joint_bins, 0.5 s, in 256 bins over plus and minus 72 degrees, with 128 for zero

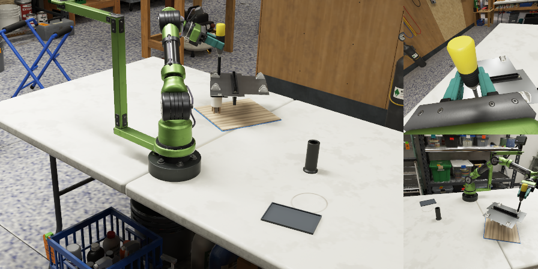R joints -49 44 -5 63 -95 104 -105, 506 234 1024, 59 -70 -40, -76 -65 0, 35. Camera -1131 -1054 1618, 69 58 -43, 65 -76 3

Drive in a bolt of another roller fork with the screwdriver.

128 129 128 129 128 127 130 67
